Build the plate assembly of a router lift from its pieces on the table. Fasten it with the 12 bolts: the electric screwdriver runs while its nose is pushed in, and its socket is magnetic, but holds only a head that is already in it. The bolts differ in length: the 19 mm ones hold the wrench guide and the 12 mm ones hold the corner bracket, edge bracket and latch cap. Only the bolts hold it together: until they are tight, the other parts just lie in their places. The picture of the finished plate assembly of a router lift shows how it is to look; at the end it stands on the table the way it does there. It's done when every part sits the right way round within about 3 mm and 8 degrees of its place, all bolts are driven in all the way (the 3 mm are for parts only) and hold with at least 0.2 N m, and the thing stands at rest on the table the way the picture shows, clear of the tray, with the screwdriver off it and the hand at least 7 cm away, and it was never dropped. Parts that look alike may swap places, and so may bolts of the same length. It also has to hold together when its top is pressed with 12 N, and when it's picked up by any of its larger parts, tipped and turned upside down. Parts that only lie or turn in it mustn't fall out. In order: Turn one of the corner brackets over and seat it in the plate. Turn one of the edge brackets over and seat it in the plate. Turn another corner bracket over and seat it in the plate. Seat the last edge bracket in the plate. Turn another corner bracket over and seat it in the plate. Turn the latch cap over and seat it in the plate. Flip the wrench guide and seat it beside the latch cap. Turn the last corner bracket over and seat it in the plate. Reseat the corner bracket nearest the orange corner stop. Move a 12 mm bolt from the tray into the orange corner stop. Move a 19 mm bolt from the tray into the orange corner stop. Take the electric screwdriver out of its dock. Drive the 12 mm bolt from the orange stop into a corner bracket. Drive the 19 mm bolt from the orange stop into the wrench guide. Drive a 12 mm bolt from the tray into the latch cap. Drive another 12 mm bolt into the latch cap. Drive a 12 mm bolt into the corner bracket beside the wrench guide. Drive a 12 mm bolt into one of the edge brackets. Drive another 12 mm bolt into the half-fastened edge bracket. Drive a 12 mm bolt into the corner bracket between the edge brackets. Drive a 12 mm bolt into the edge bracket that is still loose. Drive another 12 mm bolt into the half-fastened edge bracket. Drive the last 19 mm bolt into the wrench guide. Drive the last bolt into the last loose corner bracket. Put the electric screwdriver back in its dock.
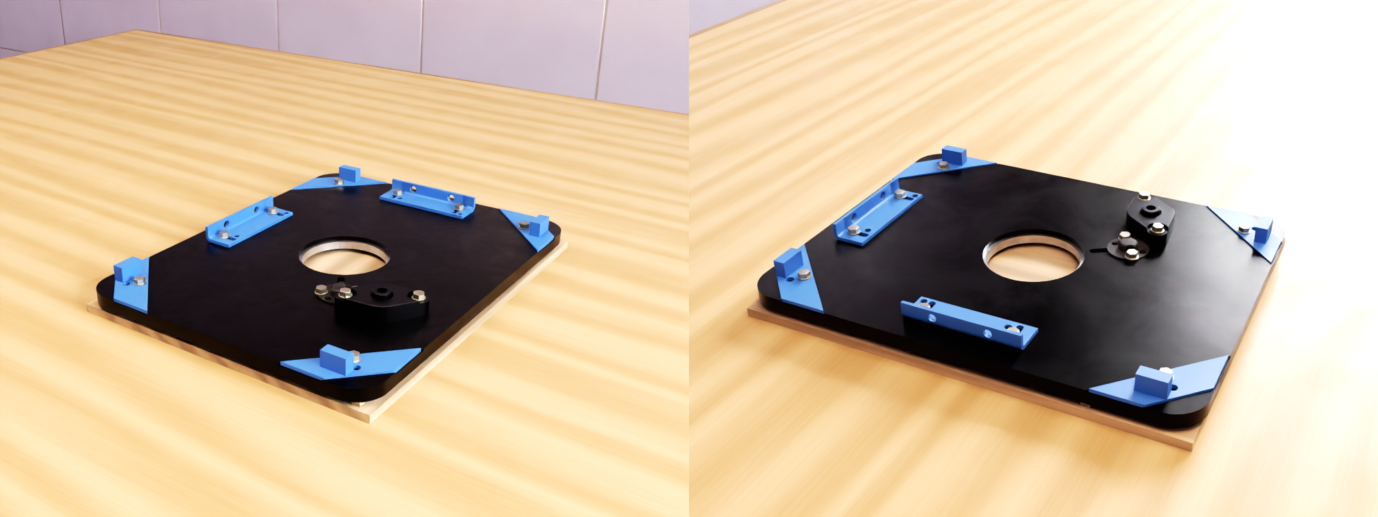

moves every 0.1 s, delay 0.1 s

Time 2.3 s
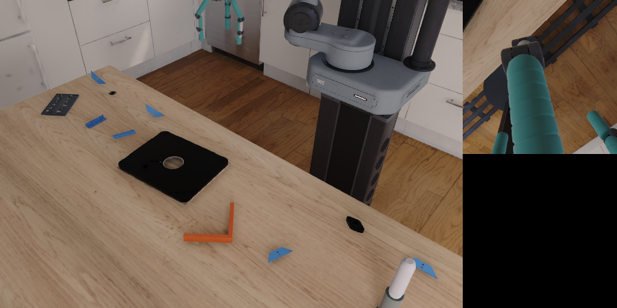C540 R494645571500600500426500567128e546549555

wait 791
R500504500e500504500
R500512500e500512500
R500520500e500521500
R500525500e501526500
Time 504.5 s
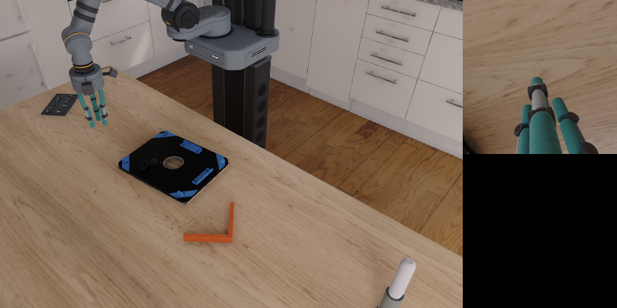C540 R383709544500600500404500527032e413589567

R463503535500522500500
R462504536500522501500
R463506535500522501500
R463507535500522500500
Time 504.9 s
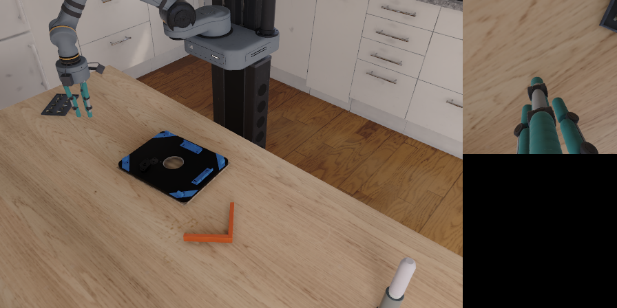C540 R367710560500600500418500558032e403592577

R463509536501522500500
R463508536501522501500
R464506535500522501500
R467504534500521501500
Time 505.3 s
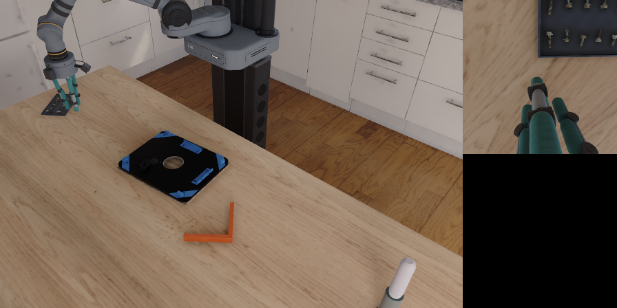C540 R351713575501600501442500581032e393599587

R470505530500519501500
R476504523500514501500
R483503515500509501500
R491501508500505501500
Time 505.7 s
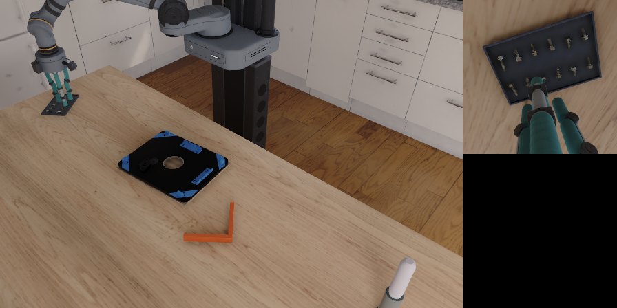C540 R339715589501600500467500594032e385606597

R497500503
hold
hold
hold
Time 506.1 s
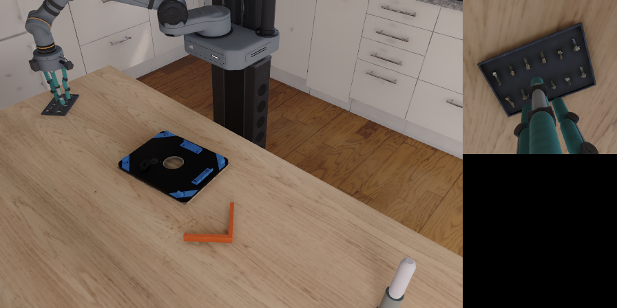C540 R336715591500600500471500596032e384607598

hold
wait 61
R500500500500499500484
R500501499500491500500
R501503497500480500500
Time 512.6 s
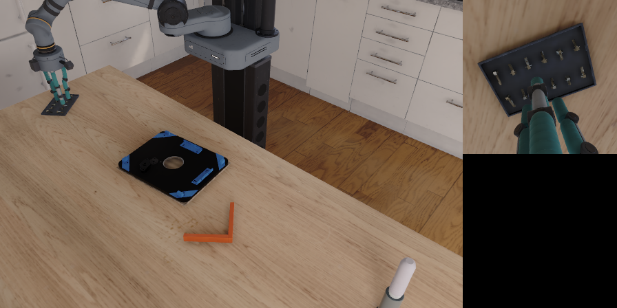C540 R336715590500600500466500594026e384607598

R501504497500473500500
R501504497500475500500
R501505498500486500500
R501506499
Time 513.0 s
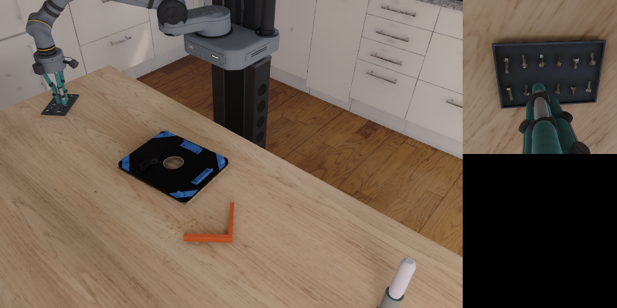C540 R337717589500600500438499578016e384608598

R500505500
R500505500
R500504500
R500504499
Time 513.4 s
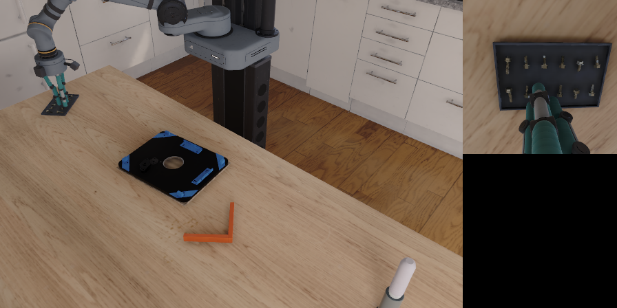C540 R337719589500600500438500578016e383609598

R500503499
R500502500
R500502500
R500503500
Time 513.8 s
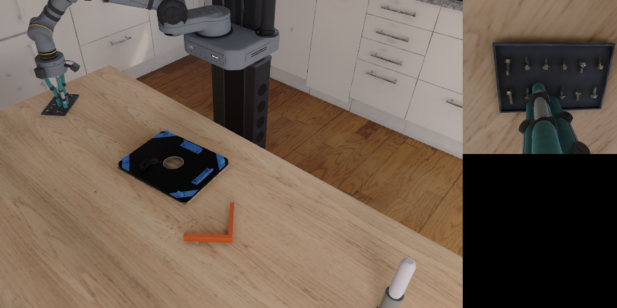C540 R337720589500600500438500578016e383610597

hold
R500502499
hold
R500502500
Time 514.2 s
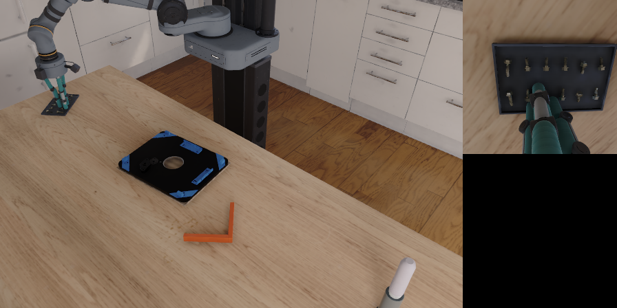C540 R337721589500600500438500578016e382611597

hold
R500501501
R500501501
R500502500
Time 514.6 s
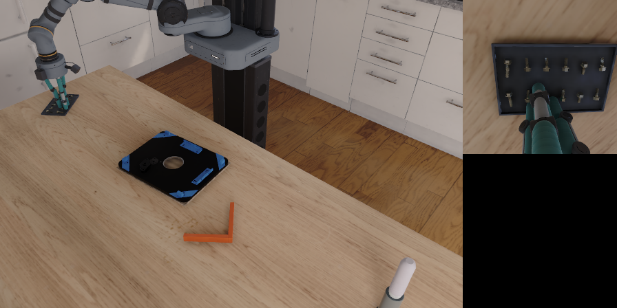C540 R337722589500600500438500578016e382611597

R500502500
R500500500
hold
hold
hold
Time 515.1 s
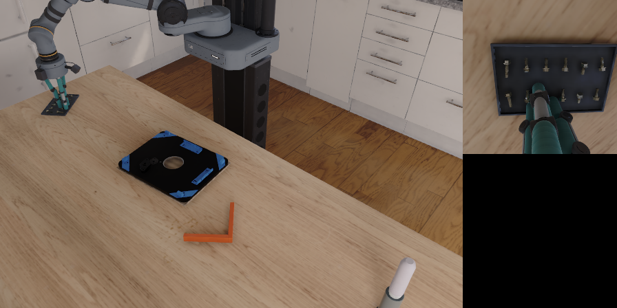C540 R337722589500600500438500578016e382611597

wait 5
R500500500500502500500
R500500501500505500500
R499499501500508500500
R499499502500510500500
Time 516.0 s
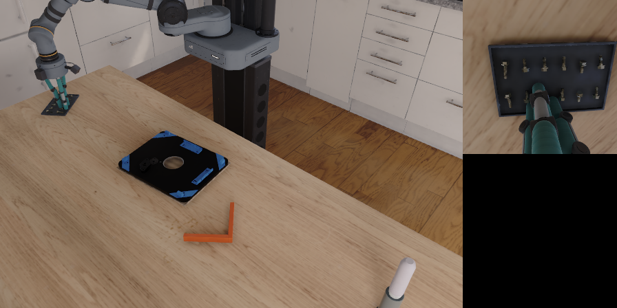C540 R337722589500600500443500582016e382611597

R499499502500511500500
R499500502500512500500
R499500501500512500500
R499500501500510500496
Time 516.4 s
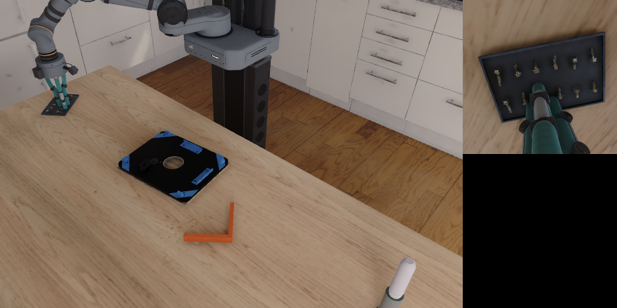C540 R336722590500600500458500591016e382611598

R500499501500507500500
R500500501500504500500
R500500500
hold
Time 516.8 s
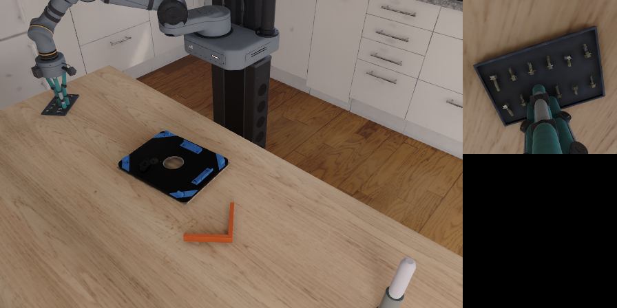C540 R336722590500600500465500594012e382611598

R500500500500500500495
hold
hold
hold
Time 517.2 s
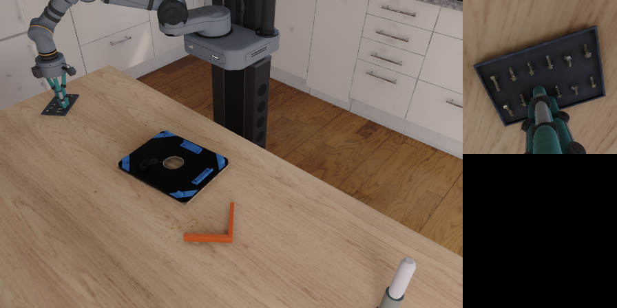C540 R336722590500600500465500594007e382611598

R500499500500500500497
R500496500
R500493500
R500492500
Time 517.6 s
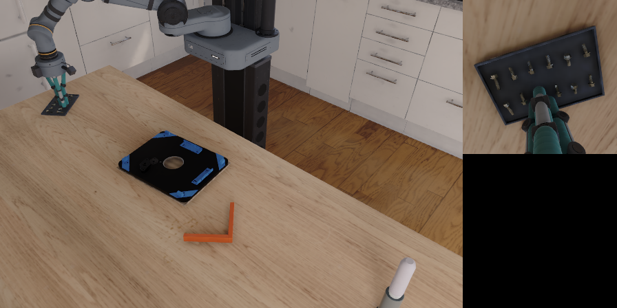C540 R336720590500600500465500594007e383610598

R500492500
R500495500
hold
hold
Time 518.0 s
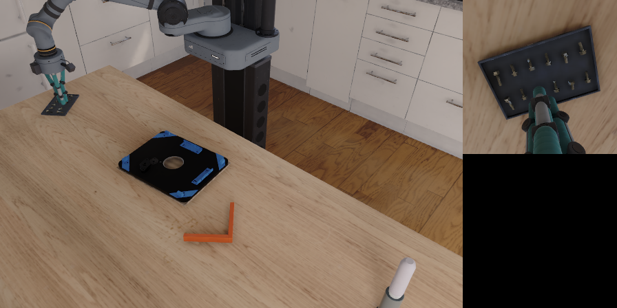C540 R336718590500600500465500594007e383609598

R500500500
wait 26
R504498496
R508496492500499500500
R515493484
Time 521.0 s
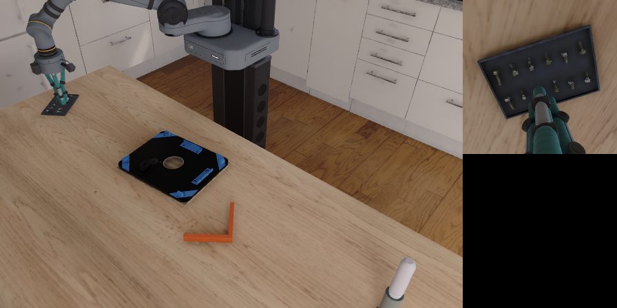C540 R337717589500600500465500593007e385607597

R521490478500499500500
R528487472
R532484468500498499500
R534483466
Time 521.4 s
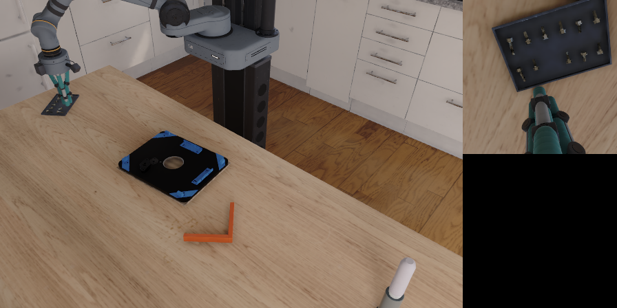C540 R347713579499600500463500593007e392599589

R535484465501498499500
R535488465501498500500
R535491464500498500500
R536494464500498499500
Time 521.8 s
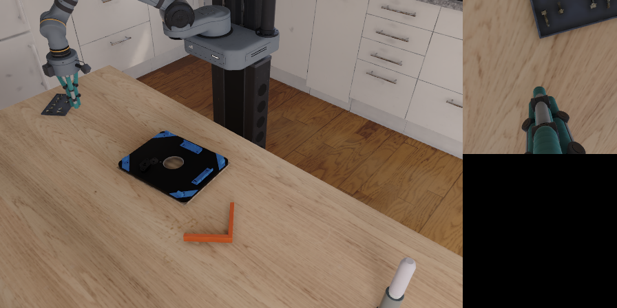C540 R362707564499600501460499592007e404591578

R536496464500498499500
R535498463500498499500
R535499462500497499500
R536499462
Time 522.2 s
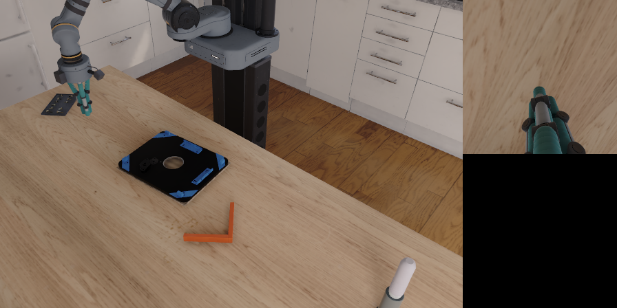C540 R377705548499600500457499590007e414589568

R537499463500498499500
R536500463500498500500
R535500463500498500500
R536500463499498499500
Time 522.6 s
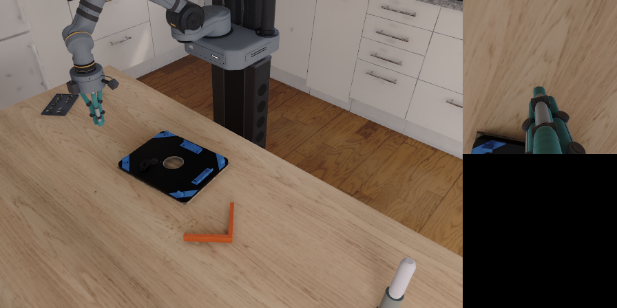C540 R393705532500600501454499589007e425588557

R537501464499498499500
R537501464500498500500
R537501463500497500500
R536502463
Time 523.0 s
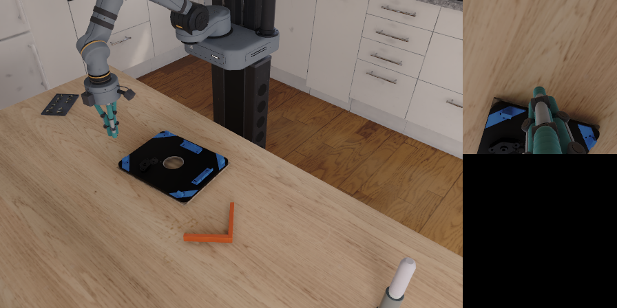C540 R406705518500600501452499588007e433589550

R535504464499498500500
R535505463499498500500
R536506462500498500500
R536508463500498500500
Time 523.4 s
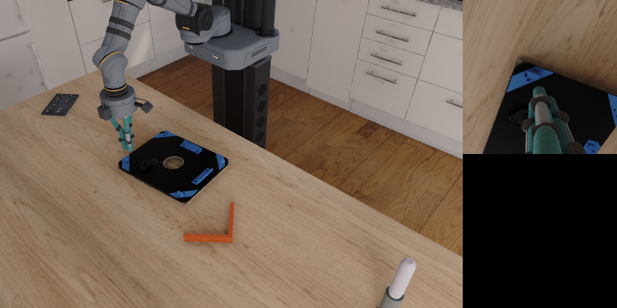C540 R423707500500600500449500586007e445595537

R536509464499498500500
R532508468499498500500
R527506473499498500500
R519505480
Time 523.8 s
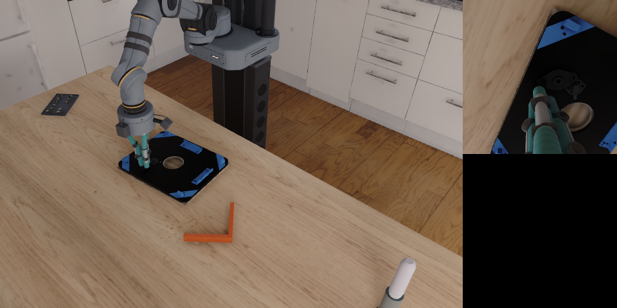C540 R436710486500600501447499585007e453601531

R512503487
R506501493
hold
R500500500
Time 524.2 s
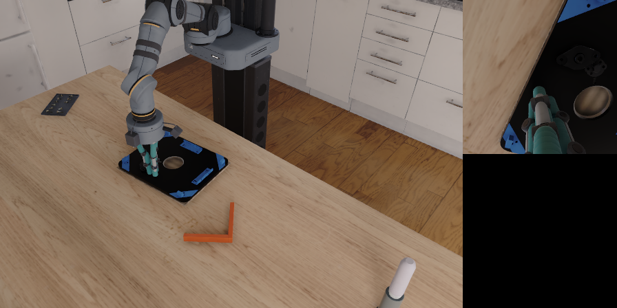C540 R443711480500600500446499584007e457605527

hold
hold
B500501500
B500507500
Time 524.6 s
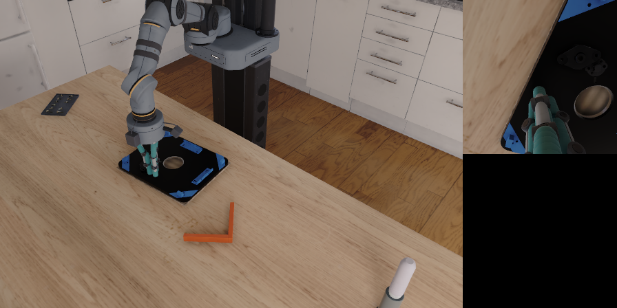C540 R443711480500600500446500584007e457604527

B500518500
B500530499
B500542499
B500551499
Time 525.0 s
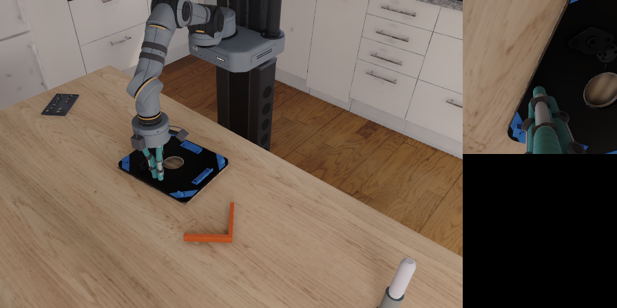C540 R451711473500600500446500584007e465604520

B500559499
B500562498
B500565498
B500565499
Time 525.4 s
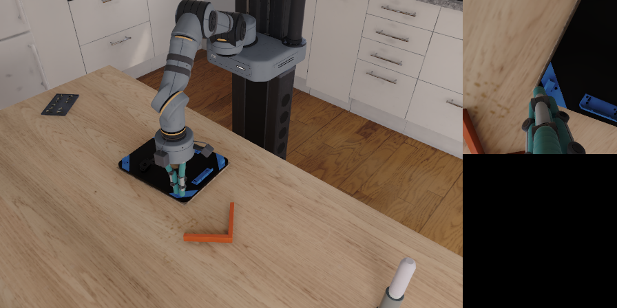C540 R467711457500600500447500585007e479604507

B500563499
B500558499
B500551499
B500542499
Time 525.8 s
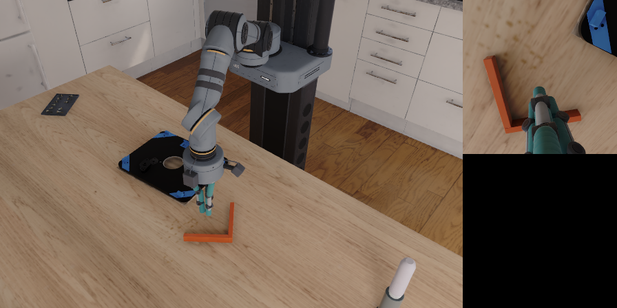C540 R489711438500600500447500585007e503605485

B500532499
B500520499
hold
hold
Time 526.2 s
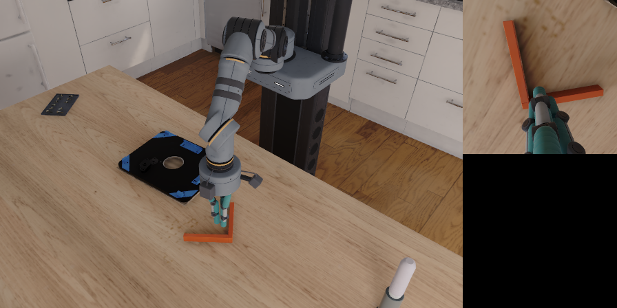C540 R495711431499600500447499585007e510605478

hold
hold
hold
hold
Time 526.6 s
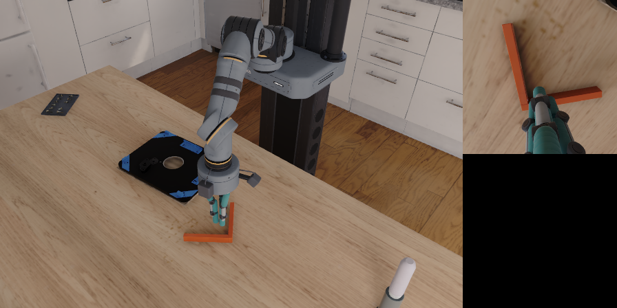C540 R495711432500600500447500585007e509604479

hold
hold
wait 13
R500503500
R500505500
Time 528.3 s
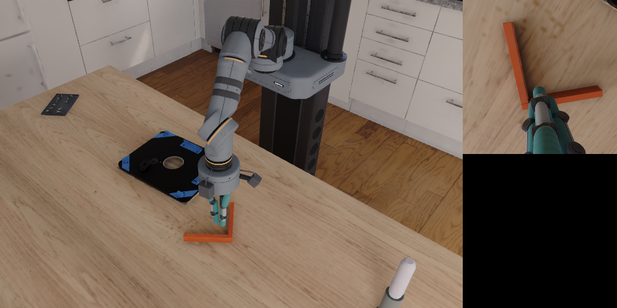C540 R495711432500600500447500585007e509605479

R501506500
R501505500
R501505501
R500506501
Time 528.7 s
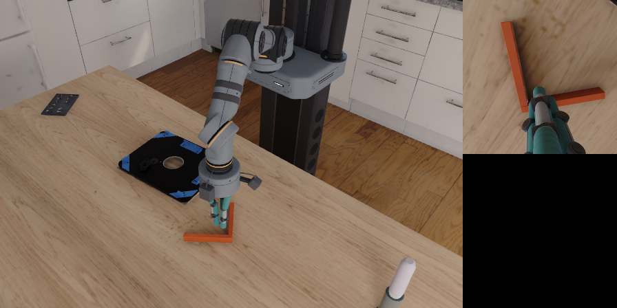C540 R495714432500600500447500585007e509606478

R500506501500499500500
R500506500
R501506500
R501505500
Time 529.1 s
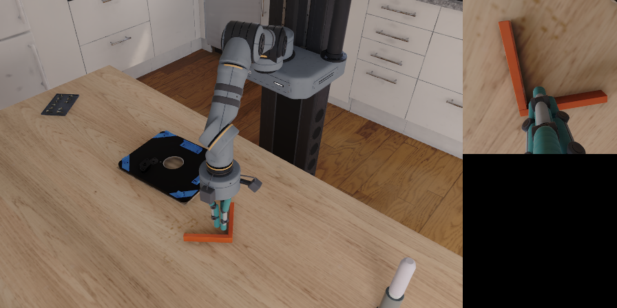C540 R495716432500600500447500585007e509607477

R500505500
R499506500
R499506500
R500505500
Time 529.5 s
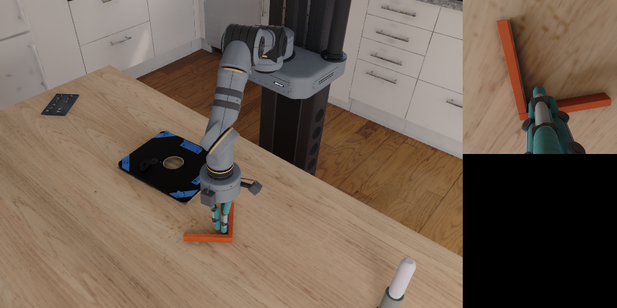C540 R495719432500600500446500584007e509609477

R500504500
R500504500
R500503500
R500503500
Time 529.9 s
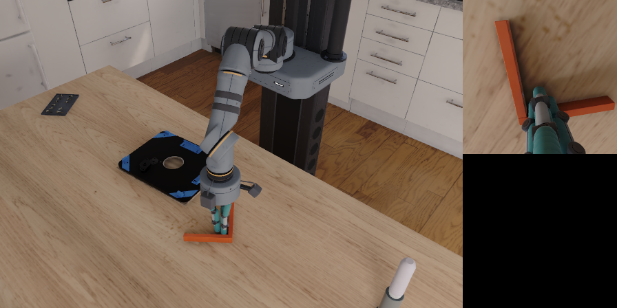C540 R495721432500600500446500584007e509610476

hold
R500502500
R500502500
R501502500
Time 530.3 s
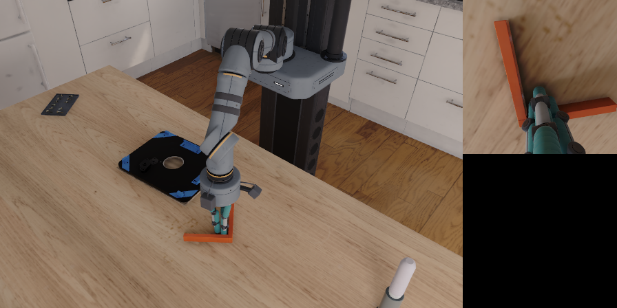C540 R495722432500600500446500584007e509611476

R501502500
hold
R500502500
R500500500
